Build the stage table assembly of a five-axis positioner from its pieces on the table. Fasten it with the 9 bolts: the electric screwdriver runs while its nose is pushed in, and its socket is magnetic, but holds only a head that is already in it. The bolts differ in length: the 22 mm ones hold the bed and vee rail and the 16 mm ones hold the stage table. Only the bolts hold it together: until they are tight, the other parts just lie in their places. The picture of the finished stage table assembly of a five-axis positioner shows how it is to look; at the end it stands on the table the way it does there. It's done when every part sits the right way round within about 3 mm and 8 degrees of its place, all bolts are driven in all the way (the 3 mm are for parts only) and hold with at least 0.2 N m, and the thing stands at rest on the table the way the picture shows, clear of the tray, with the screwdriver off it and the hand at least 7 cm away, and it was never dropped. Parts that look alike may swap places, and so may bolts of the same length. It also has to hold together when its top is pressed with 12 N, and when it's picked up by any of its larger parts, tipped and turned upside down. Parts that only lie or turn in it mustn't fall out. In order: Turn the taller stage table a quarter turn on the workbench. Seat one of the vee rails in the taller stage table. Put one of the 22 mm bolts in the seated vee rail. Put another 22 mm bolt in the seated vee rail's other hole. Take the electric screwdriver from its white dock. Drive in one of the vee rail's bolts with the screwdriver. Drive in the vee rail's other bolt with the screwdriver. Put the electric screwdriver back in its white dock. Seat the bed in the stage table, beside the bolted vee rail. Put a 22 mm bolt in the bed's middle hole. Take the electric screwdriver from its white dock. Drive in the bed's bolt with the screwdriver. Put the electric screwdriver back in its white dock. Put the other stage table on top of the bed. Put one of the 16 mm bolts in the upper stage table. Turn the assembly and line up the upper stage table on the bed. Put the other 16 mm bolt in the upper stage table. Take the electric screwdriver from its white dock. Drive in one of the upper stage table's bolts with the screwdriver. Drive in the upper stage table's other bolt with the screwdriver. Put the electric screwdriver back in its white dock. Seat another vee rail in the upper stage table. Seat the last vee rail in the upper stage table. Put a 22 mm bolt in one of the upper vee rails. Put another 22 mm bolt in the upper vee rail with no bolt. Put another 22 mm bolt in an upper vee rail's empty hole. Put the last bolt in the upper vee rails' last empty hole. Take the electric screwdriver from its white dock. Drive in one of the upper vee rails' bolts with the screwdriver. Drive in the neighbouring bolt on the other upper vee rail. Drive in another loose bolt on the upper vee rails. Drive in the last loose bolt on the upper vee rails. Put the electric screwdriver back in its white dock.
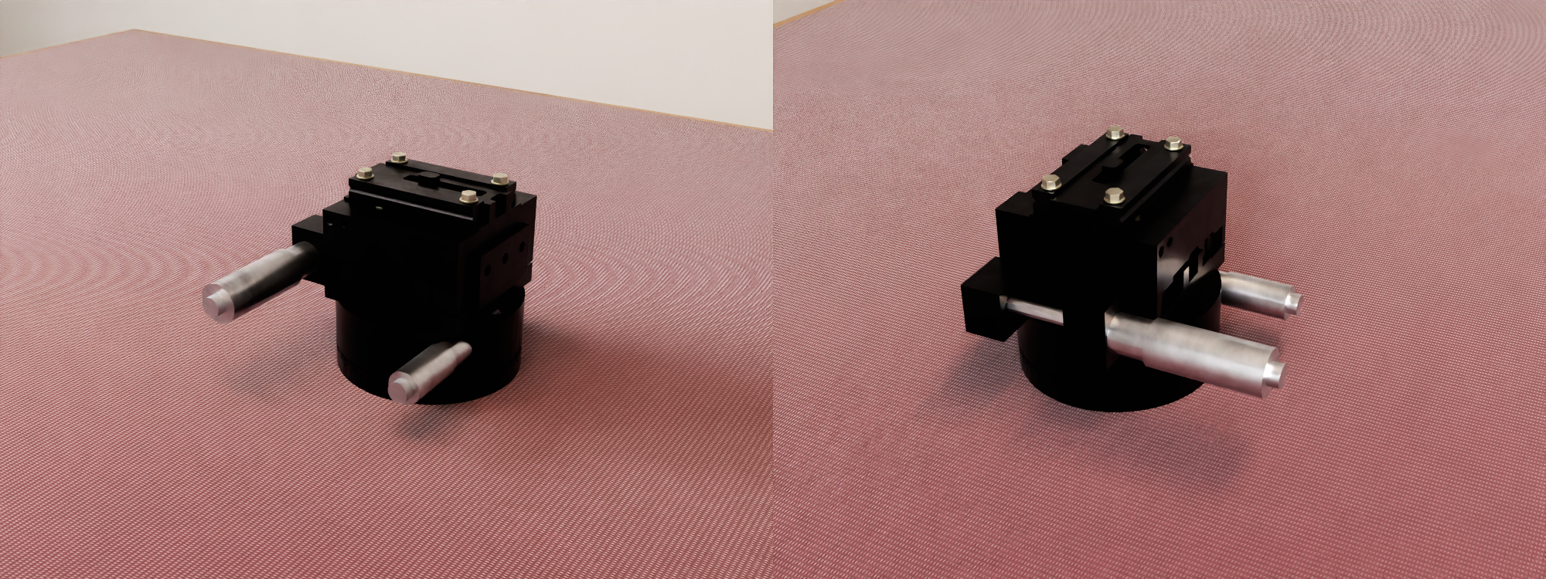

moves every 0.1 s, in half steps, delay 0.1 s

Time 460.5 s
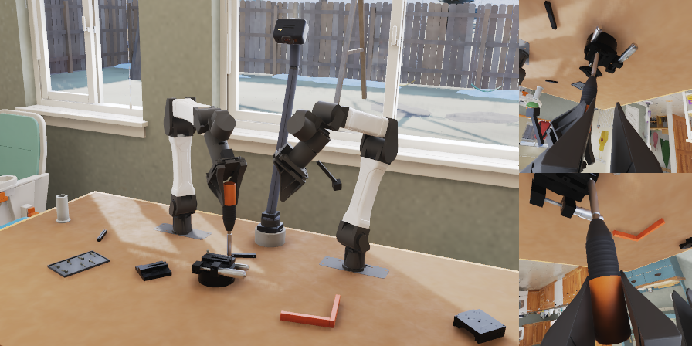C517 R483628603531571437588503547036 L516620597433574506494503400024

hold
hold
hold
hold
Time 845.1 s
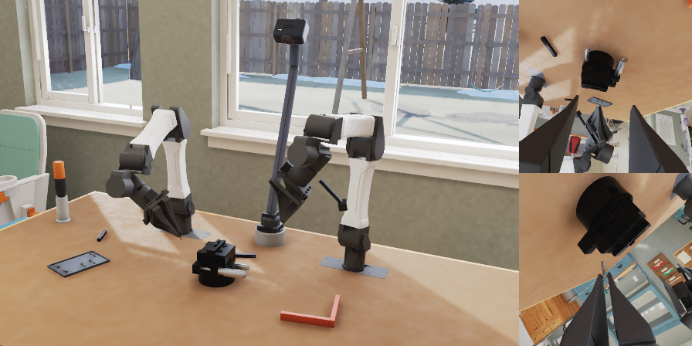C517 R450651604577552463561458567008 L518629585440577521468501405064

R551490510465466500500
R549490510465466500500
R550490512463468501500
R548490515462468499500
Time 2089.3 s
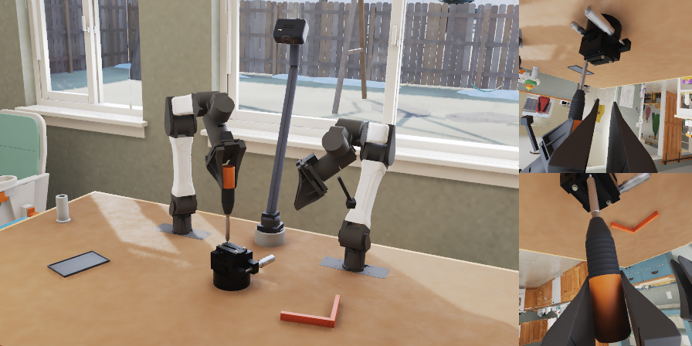C517 R482616605532570437588504548036 L525625596419559500500500400017

R507476489
R500476487492502494500
R500474485490502495500
R501474483489502493500
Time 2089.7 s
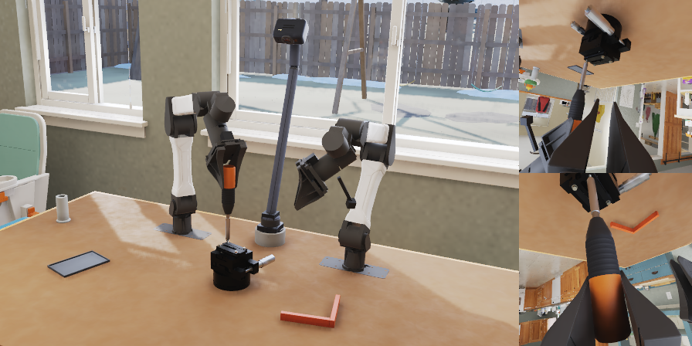C517 R481616605531571437588504548036 L525625596419559500500500400017

R505472482
R511472482488500493500
R516470485486498494500
R515472489488498493500
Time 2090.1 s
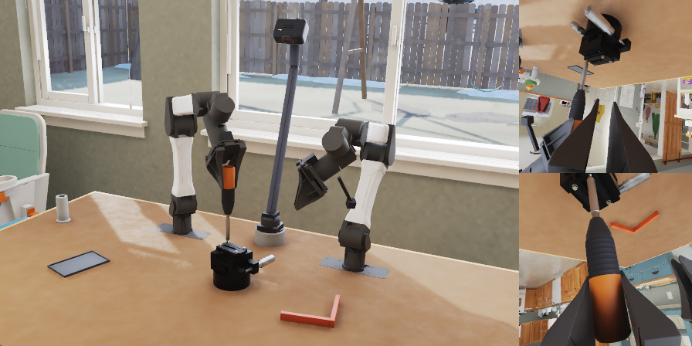C517 R482616604531571437588504548036 L525625596419559500500500400017

R517472493
R511474495490498495500
R505474494490500495500
R497474490490502495500
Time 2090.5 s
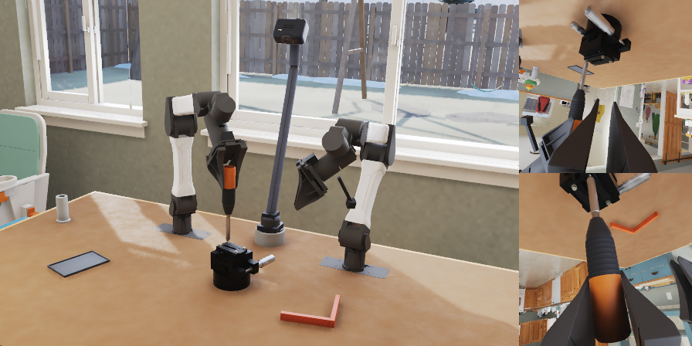C517 R482616605531571437588504548036 L525625596419559500500500400017

R496472487489502493500
R499472482
R502470479488502493500
R507470483
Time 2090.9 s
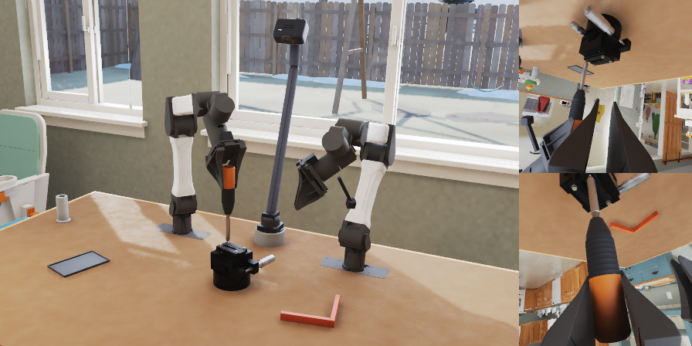C517 R481616604532571437588503548036 L525625596419559500500500400017

R509470489488500493500
R509470489
hold
hold
R509470489
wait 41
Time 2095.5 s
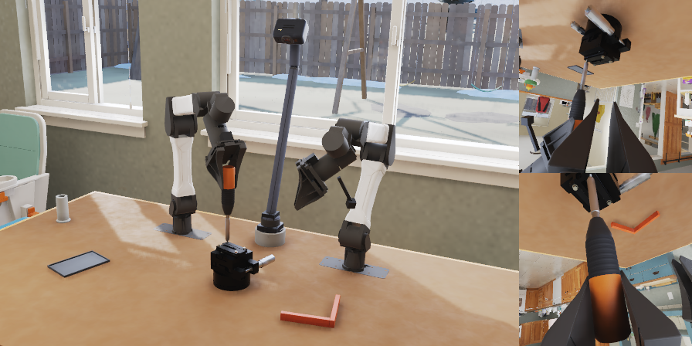C517 R482616604531571437588504548036 L525625596419559500500500400017

hold
hold
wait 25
R507470489488500493500
hold
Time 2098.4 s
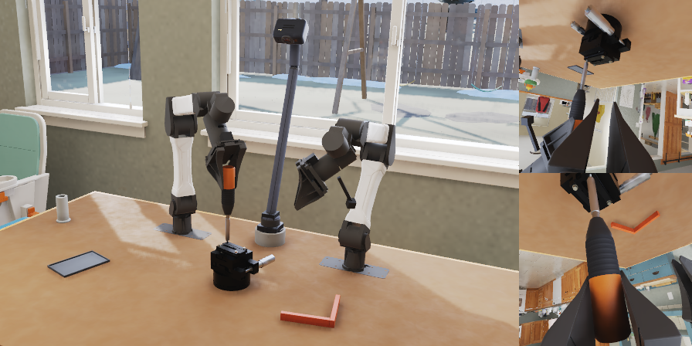C517 R482616604531571437588504547036 L525625596419559500500500400017

hold
hold
hold
hold
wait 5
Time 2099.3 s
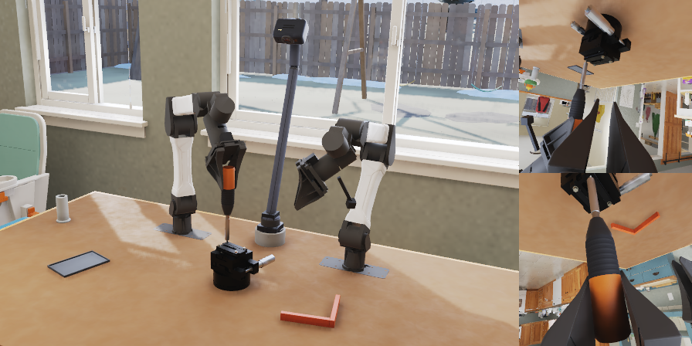C517 R482616605531571437588504548036 L525625596419559500500500400017

hold
hold
hold
hold
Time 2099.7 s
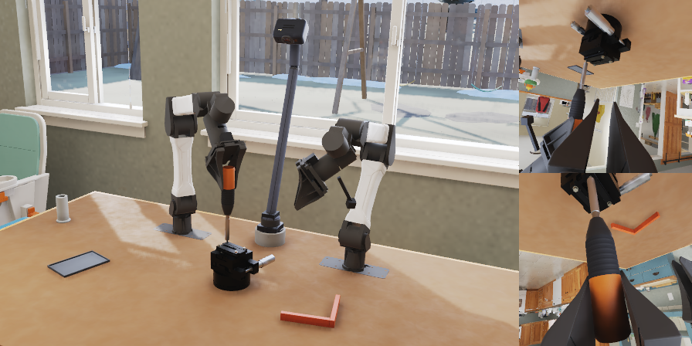C517 R482616605531571437588504548036 L525625596419559500500500400017

hold
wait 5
R509468487
hold
hold
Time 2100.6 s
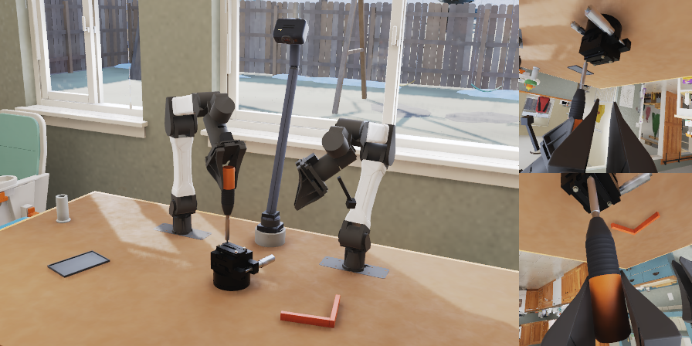C517 R482616605531571437588504548036 L525625596419559500500500400017

hold
hold
hold
hold
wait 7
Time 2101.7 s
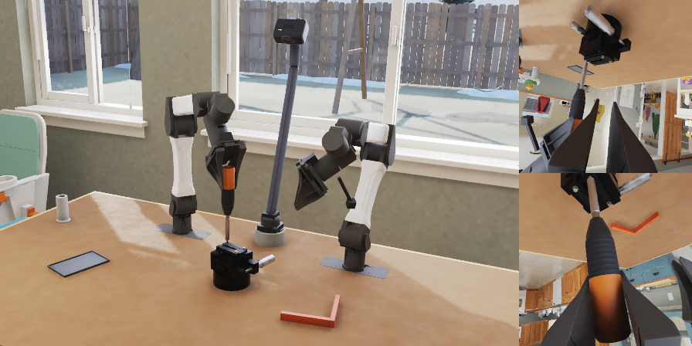C517 R482616605531571437588504548036 L525625596419559500500500400017

hold
hold
hold
hold
hold
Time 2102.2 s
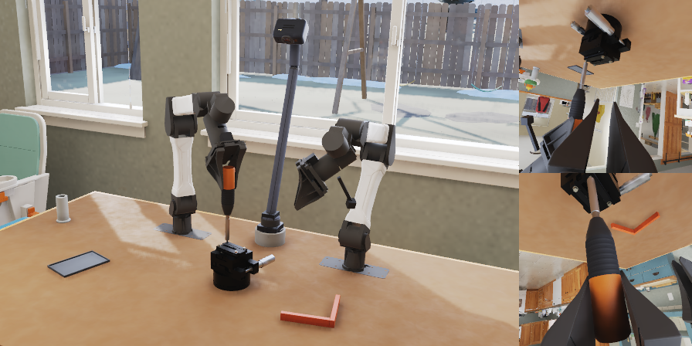C517 R482616605531571437588504548036 L525625596419559500500500400017

hold
hold
hold
hold
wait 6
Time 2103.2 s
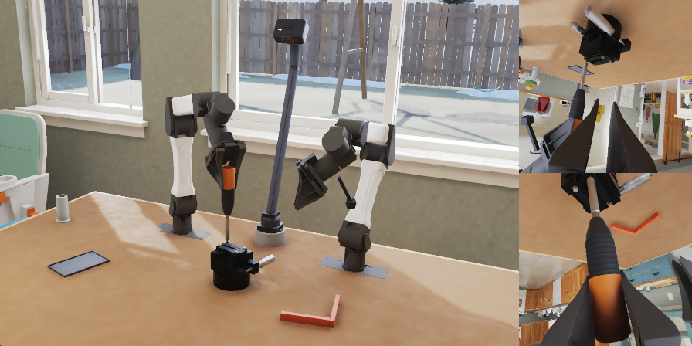C517 R482616605531571437588504548036 L525625596419559500500500400017

hold
hold
hold
hold
hold
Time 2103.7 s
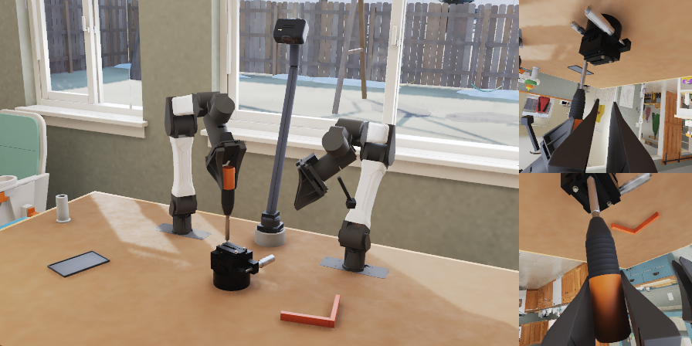C517 R482616605531571437588504548036 L525625596419559500500500400017

hold
hold
hold
hold
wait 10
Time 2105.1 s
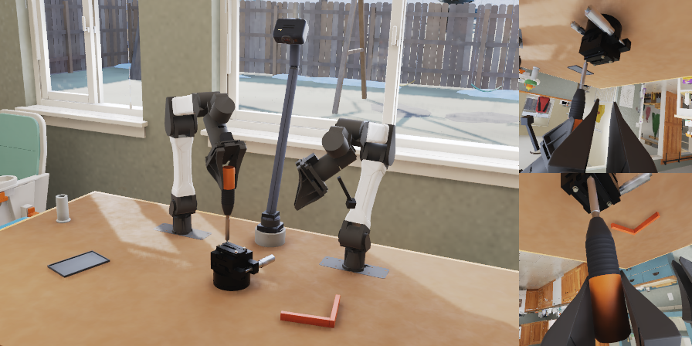C517 R482616605531571437588504548036 L525625596419559500500500400017

hold
hold
hold
hold
hold
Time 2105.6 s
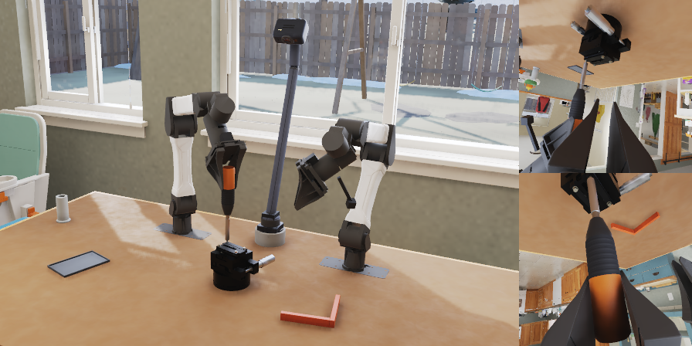C517 R482616605531571437588504548036 L525625596419559500500500400017

hold
hold
hold
hold
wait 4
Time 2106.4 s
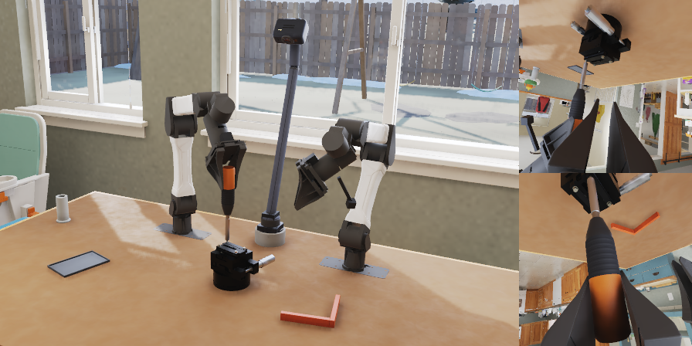C517 R482616605531571437588504548036 L525625596419559500500500400017

hold
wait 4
R509466487
R510460484
R512454484
